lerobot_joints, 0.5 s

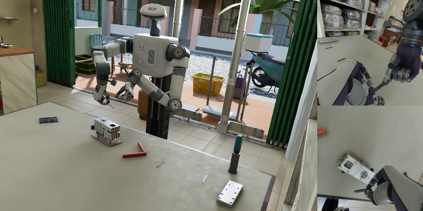R joints 85 -4 -90 44 86 -102 63, 570 20 235, -71 0 -70, 66 -34 -67, 0, tips 16 41 123, 16 54 124, 6 45 62, -10 43 56, -22 42 51. L joints 18 9 -47 124 -33 -97 114, 515 46 244, 66 -39 -64, -50 -86 0, 11, tips 17 -28 107, 18 -66 108, 6 -44 74, -10 -40 65, -21 -39 60. Torso joints 756. Base. Camera 1751 986 778, -83 -44 -34, -49 86 9
{"right_j1.pos": 84.8, "right_j2.pos": -3.8, "right_j3.pos": -89.9, "right_j4.pos": 43.8, "right_j5.pos": 85.7, "right_j6.pos": -101.8, "right_j7.pos": 62.9, "right_grip.pos": 0, "right_thumb_x.pos": 15.9, "right_thumb_y.pos": 40.9, "right_thumb_z.pos": 123.3, "right_index_x.pos": 16.4, "right_index_y.pos": 54.3, "right_index_z.pos": 124.1, "right_middle_x.pos": 6.4, "right_middle_y.pos": 45.1, "right_middle_z.pos": 62.2, "right_ring_x.pos": -9.9, "right_ring_y.pos": 43.2, "right_ring_z.pos": 55.9, "right_little_x.pos": -21.7, "right_little_y.pos": 41.5, "right_little_z.pos": 51.0, "left_j1.pos": 17.5, "left_j2.pos": 8.6, "left_j3.pos": -47.2, "left_j4.pos": 123.8, "left_j5.pos": -32.7, "left_j6.pos": -97.1, "left_j7.pos": 113.5, "left_grip.pos": 12, "left_thumb_x.pos": 17.3, "left_thumb_y.pos": -28.4, "left_thumb_z.pos": 106.6, "left_index_x.pos": 17.8, "left_index_y.pos": -65.7, "left_index_z.pos": 107.6, "left_middle_x.pos": 6.5, "left_middle_y.pos": -43.8, "left_middle_z.pos": 74.1, "left_ring_x.pos": -9.7, "left_ring_y.pos": -40.0, "left_ring_z.pos": 65.3, "left_little_x.pos": -21.4, "left_little_y.pos": -38.9, "left_little_z.pos": 59.7, "t1.pos": 755.8, "forward.pos": 0.0, "left.pos": 0.0, "turn_left.pos": 0.0}

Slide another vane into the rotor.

{"right_j1.pos": 84.6, "right_j2.pos": -3.9, "right_j3.pos": -90.3, "right_j4.pos": 43.5, "right_j5.pos": 85.9, "right_j6.pos": -101.4, "right_j7.pos": 62.7, "right_grip.pos": 0, "right_thumb_x.pos": 16.9, "right_thumb_y.pos": 47.3, "right_thumb_z.pos": 120.8, "right_index_x.pos": 17.4, "right_index_y.pos": 47.1, "right_index_z.pos": 121.4, "right_middle_x.pos": 6.3, "right_middle_y.pos": 45.2, "right_middle_z.pos": 62.2, "right_ring_x.pos": -10.2, "right_ring_y.pos": 43.1, "right_ring_z.pos": 55.6, "right_little_x.pos": -21.4, "right_little_y.pos": 41.5, "right_little_z.pos": 51.0, "left_j1.pos": 17.1, "left_j2.pos": 9.0, "left_j3.pos": -47.2, "left_j4.pos": 124.4, "left_j5.pos": -32.8, "left_j6.pos": -97.3, "left_j7.pos": 113.5, "left_grip.pos": 13, "left_thumb_x.pos": 17.3, "left_thumb_y.pos": -28.1, "left_thumb_z.pos": 107.0, "left_index_x.pos": 17.7, "left_index_y.pos": -65.7, "left_index_z.pos": 107.5, "left_middle_x.pos": 6.5, "left_middle_y.pos": -43.8, "left_middle_z.pos": 74.3, "left_ring_x.pos": -9.8, "left_ring_y.pos": -40.2, "left_ring_z.pos": 65.4, "left_little_x.pos": -21.3, "left_little_y.pos": -38.9, "left_little_z.pos": 59.9, "t1.pos": 760.8, "forward.pos": 0.0, "left.pos": -0.1, "turn_left.pos": 0.0}
